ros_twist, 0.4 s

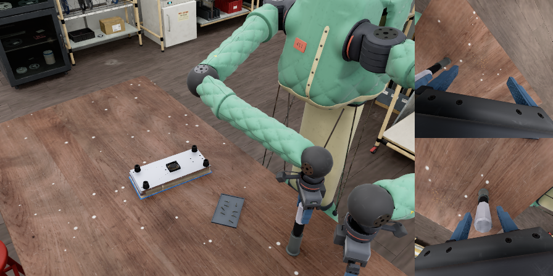R 589 404 203, 0 -1 -100, -61 -80 0, 56. L 699 611 291, 0 0 -100, 81 58 0, 110. Base. Camera 1261 790 1061, -48 -62 -62, -79 61 0

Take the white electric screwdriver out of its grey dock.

right_twist: {linear: {x: 0.004, y: 0.003, z: -0.050}, angular: {x: 0.01, y: -0.01, z: 0.02}}
right_gripper: {position: 0.056}
left_twist: {linear: {x: 0.000, y: 0.000, z: 0.000}, angular: {x: 0.00, y: 0.00, z: 0.00}}
left_gripper: {position: 0.110}
cmd_vel: {linear: {x: 0.000, y: 0.000}, angular: {z: 0.000}}
